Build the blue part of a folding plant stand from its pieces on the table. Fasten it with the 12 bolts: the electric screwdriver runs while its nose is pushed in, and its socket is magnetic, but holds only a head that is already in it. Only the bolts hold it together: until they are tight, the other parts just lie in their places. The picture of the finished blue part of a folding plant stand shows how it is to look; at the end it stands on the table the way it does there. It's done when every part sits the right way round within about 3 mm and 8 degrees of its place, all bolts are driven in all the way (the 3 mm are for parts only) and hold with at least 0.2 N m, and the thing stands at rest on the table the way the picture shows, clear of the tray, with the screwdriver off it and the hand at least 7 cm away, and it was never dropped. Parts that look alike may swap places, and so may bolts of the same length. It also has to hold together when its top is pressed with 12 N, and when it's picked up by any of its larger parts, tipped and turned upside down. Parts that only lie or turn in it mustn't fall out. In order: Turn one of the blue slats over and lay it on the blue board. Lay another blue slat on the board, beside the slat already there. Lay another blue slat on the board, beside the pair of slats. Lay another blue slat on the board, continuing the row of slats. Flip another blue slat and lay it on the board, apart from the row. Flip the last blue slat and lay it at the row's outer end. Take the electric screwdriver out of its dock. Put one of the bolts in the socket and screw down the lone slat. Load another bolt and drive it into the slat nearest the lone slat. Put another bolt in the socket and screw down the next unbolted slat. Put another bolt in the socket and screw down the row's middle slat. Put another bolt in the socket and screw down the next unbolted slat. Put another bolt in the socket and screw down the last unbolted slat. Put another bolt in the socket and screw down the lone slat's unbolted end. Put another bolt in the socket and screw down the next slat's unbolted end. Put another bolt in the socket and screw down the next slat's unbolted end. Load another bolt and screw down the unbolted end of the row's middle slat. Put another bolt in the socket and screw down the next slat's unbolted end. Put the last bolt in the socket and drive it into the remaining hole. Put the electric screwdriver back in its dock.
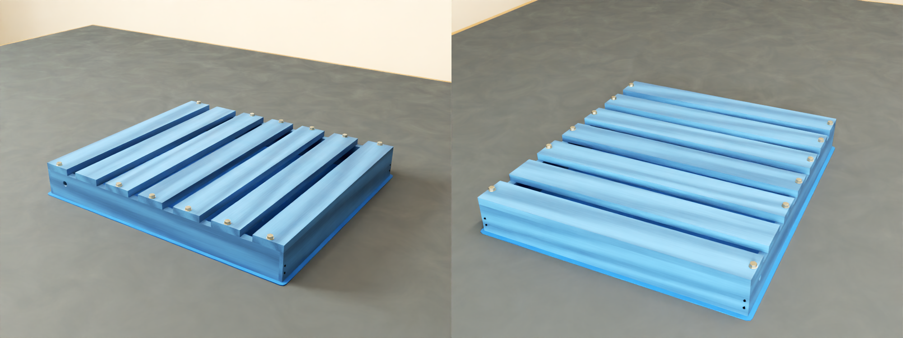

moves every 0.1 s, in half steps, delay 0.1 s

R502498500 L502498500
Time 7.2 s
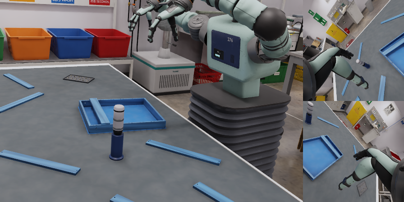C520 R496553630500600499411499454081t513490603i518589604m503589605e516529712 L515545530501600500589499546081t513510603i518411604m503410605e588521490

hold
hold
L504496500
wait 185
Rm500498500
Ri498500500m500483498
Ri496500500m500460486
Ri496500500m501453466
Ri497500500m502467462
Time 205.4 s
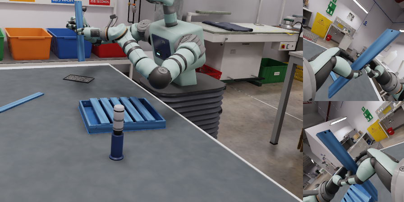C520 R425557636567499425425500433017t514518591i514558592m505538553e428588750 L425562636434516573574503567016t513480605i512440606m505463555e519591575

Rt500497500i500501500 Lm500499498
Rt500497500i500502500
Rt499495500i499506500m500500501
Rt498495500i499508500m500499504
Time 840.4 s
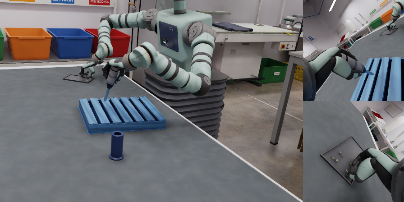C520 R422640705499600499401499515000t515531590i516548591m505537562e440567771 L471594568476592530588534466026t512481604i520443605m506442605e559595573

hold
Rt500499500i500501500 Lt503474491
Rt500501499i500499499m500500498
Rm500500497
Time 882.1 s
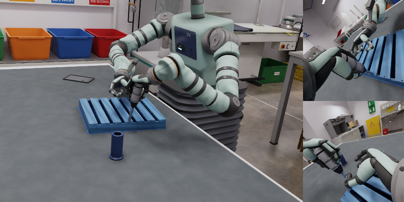C520 R487607555555540426420499440028t513511591i513567591m505537562e467587673 L497602542481595525589527464026t512481604i521444605m506443605e583604544

L510500488510500508500
L508496494506500504500
L506484494
R502496504 L506472494500500500500
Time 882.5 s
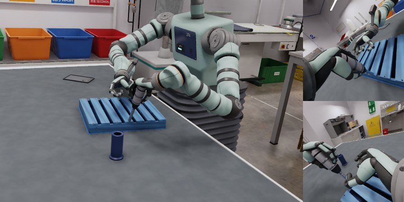C520 R486607555555540426420499440028t513511591i513567591m505537562e467587674 L498602540477592530588533466026t511482604i521444605m506443605e585605544

L508466492
L508466492t503475492
L506470492e492486490
L504476496
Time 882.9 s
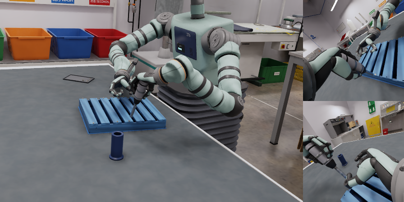C520 R487607555555540426420499440028t513511591i513567591m505537562e467587674 L500596537477592530588533466026t511482604i521444605m506443605e585601541

L504484500
Lt504475492
L502494502
hold
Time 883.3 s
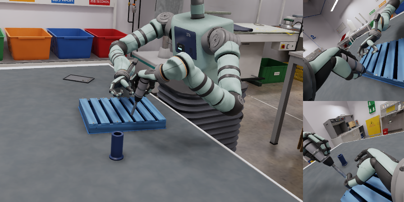C520 R487607555555540426420499440028t513511591i513567591m505537562e467587674 L500594537477592530588533466026t511482604i521444605m506443605e585600541

hold
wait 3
Re514526500
Re532554502
Re544564500
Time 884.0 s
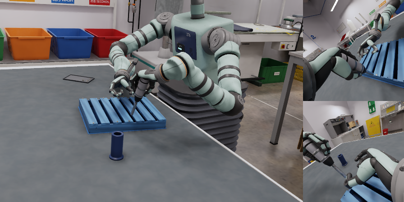C520 R487607555555540426420500440028t513511591i513567591m505537562e470593674 L500594537477592530588533466026t511482604i521444605m506443605e585601541

Re554564496
Re564564492 Lt504475492
Re574560487
Re570548483
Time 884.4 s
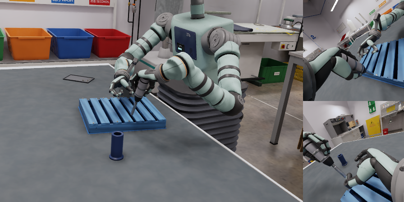C520 R486607555555540427420500440028t513511591i513567591m505537562e484607673 L500594537477592530588533466026t512482604i521444605m506443605e585600541

hold
hold
hold
hold
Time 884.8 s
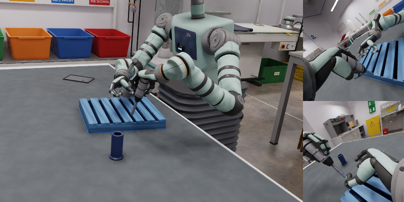C520 R486607555555540426420499440028t513511591i513567591m505537562e489610672 L500594537477592530588533466026t512482604i521444605m506443605e585601541

hold
R502496504
R498498510500496502500
R494500518498492506500e474490516
R490500530496488510500e452480532
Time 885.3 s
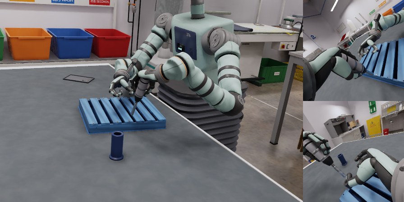C520 R486608557556541428422497438028t513511591i513567591m505537562e486610674 L500594537477592530588533466026t512482604i521444605m506443605e585601541

R486504542496482512500
R482506554496476516500e442472550
R480506560496472520500
R480506560496470520500
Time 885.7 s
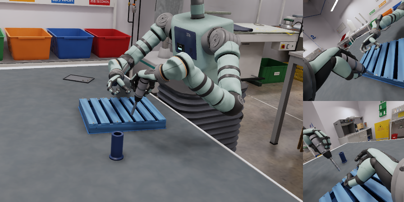C520 R482610568562546436434486426028t513511591i513567591m505537562e474604685 L500594537477592530588533466026t512482604i521444605m506443605e585601541

R478506560496470520500e450456548 Lt504475492
R476506562494470520500
R480506562494470520500
R482506562494470520500
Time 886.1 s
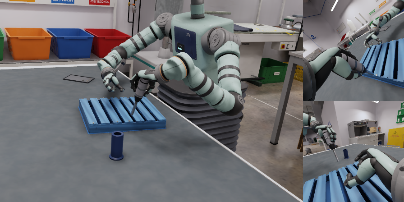C520 R477612581566554448454474415028t513511591i513567591m505537562e466598696 L500594537477592530588533466026t512482604i521444605m506443605e585601541

R482504560494470520500
R480506560494470520500
R480508562494470520500
R480506562494470520500
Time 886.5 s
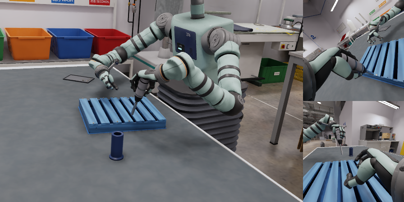C520 R472615594567562460478465409028t513511591i513567591m505537562e467600702 L500594537477592530588533466026t513482604i521444605m506443605e585601541

R480506560496470520500
R480508560496470520500
R480508560496470520500
R480506560496470520500
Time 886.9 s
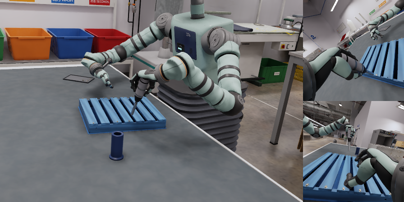C520 R467617607564571472504460408028t513511591i513567591m505537562e466599706 L500594537477592530588533466026t513482604i521444605m506443605e585601541

R480506560494470520500
R480506560494472520500 Lt503475492
R482506560496470520500
R482508560496470520500
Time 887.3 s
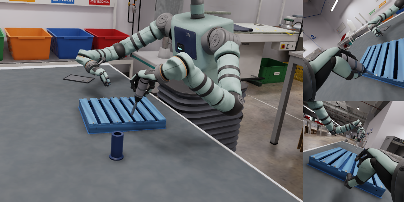C520 R461620622556581483533459415028t513511591i513567591m505537562e464596710 L500594537477592530588533466026t512482604i521444605m506443605e585601541

R482508560496470520500
R482508562496470520500
R482508562496470520500
R482508562496472522500
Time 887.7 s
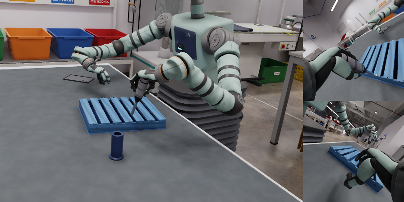C520 R456623635546588491557463426028t513511591i513567591m505537562e462593714 L500594537477592530588533466026t512482604i521444605m506443605e585601541

R482508560496472522500
R482510562496470520500
R482510562496470520500
R482508560496470520500
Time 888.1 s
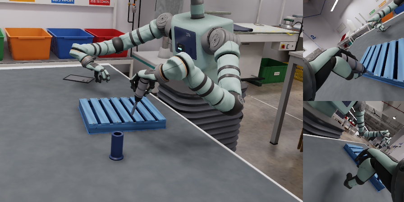C520 R452625646534594495574470440028t513511591i513567591m505537562e461590719 L500594537477592530588533466026t512482604i521444605m506443605e585601541

R482508562496470520500
R482510562496472520500
R482508562496472520500
R484506556496474518500
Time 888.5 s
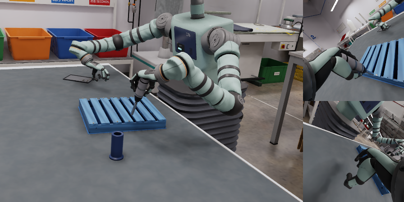C520 R447627660520598497589480459028t513511591i513567591m505537562e461587725 L500594537477592530588533466026t512482604i521444605m506443605e585601541

R488506546496478516500
R492504532498484512500
R496500520500490506500e496488506
R498498510
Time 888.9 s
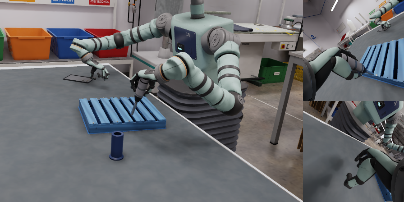C520 R444629667512599497595488471028t513511591i513567591m505537562e462585729 L500594537477592530588533466026t512482604i521444605m506443605e585601541

hold
hold
L502496502
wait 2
B500499500
B500492500
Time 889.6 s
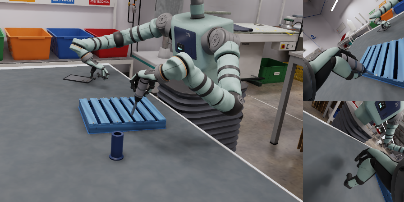C520 R444629667512599498595488471028t513511591i513567591m505537562e461585729 L500594537477592530588533466026t512482604i521444605m506443605e585601541

B500478500
B499464500
R496502514498500500500 B499453500
B499447500
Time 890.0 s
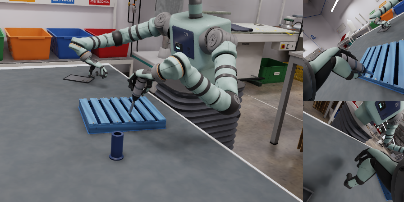C520 R439629677512599498595488471028t513511591i513567591m505537562e455585743 L495595547477592531588534466026t512482604i521444605m506443605e578601554

B499445500
B499449499
B500459499
B500472500
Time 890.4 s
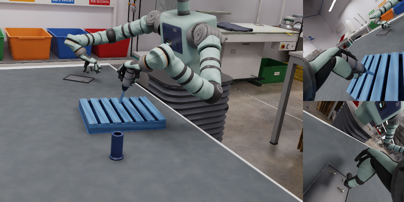C520 R428629699512599497595488471028t513511591i513567591m505537562e445585762 L484594569477593530588533466026t512482604i521444605m506443605e568601573

B500486500
hold
hold
hold
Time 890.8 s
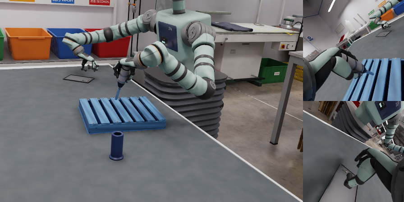C520 R426629703512599498595488471028t513511591i513567591m505537562e443585765 L481594573477592530588533466026t512482604i521444605m506443605e566601577

hold
R500498506
hold
hold
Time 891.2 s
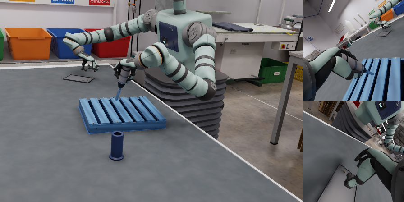C520 R426629703512599497595488471028t513511591i513567591m505537562e443585765 L481594573477592530588533466026t512482604i521444605m506443605e566601577

Lt502475492
hold
hold
Lt503475492
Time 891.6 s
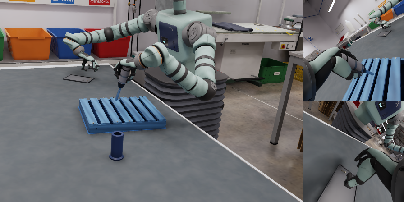C520 R426629703512599498595488471028t513511591i513567591m505537562e443585765 L482594573477592530588533466026t512482604i521444605m506443605e566601577

hold
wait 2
R502498498
R500498496t501503500i500497500
R500496494t502509500i501491500
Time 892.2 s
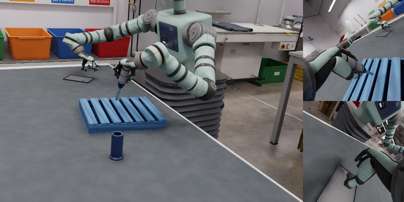C520 R426629702512599498595488471027t513512591i513567591m505537562e443585764 L481594573477592530588533466026t512482604i521444605m506443605e566601577

R500496494t502512500i502488500
R500498496i501488500
R500498496i501489500
Ri500495500
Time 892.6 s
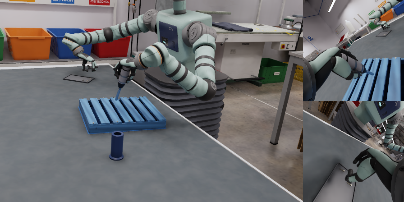C520 R425629701512599498595488471009t515523591i515553592m506537562e443585763 L481594573477592530588533466026t512482604i521444605m506443605e566601577

R502496500t500505500i501496500 Lt504475492
Rt500505500i500499500
Rt500500498i501495498
Rt501504496i502490495m500500498
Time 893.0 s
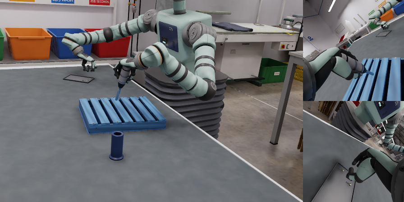C520 R425629701512599498595488471003t515528591i515549591m506537562e443585763 L481594573477592530588533466026t512482604i521444605m506443605e566601577

Rt501509494i503487493m500500497
Rt501511495i502490494 Lt503475492
R502500502i501496498m500500497
R502506504t499499503i498508504m500499503
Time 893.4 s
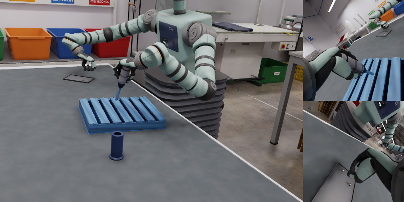C520 R425629701512599498595488471000t515532587i517541588m506537559e443585763 L481594573477592530588533466026t512482604i521444605m506443605e566601577

R504514506498500502500
R504522510i499506503m500499503
R504528512m500501501
R504530510
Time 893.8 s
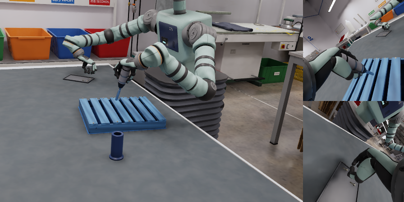C520 R426634702511599497595489471000t515531590i515548591m506536562e444588764 L481594573477592530588533466026t512482604i521444605m506443605e566601577

R504526506
R502518502
R502512502
R502506502
